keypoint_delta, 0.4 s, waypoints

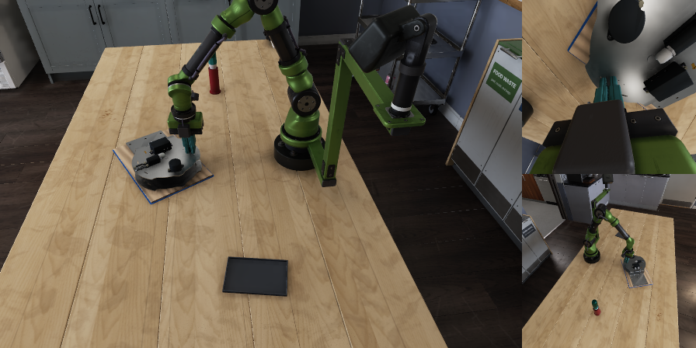R -221 695 927, 0 100 8, -100 0 0, 6. Camera 765, 0 65 76, 100 0 0

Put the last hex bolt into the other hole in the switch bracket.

R501501500515500500485500500
